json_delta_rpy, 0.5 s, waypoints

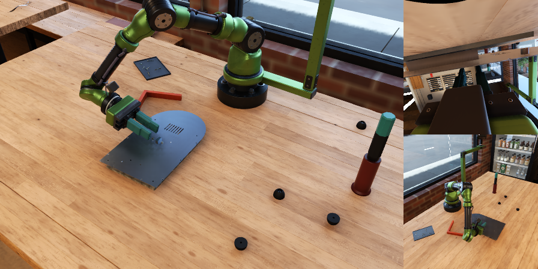R 380 -72 58, -7 96 -29, -100 -8 0, 25. Camera 968 527 720, -63 -45 -63, -58 81 0

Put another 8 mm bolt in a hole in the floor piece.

{"arm": {"position": {"x": -3.6, "y": -3.7, "z": 11.8}, "rotation": {"roll": -0.6, "pitch": 0.1, "yaw": 0.0}, "grip": 0.30}}
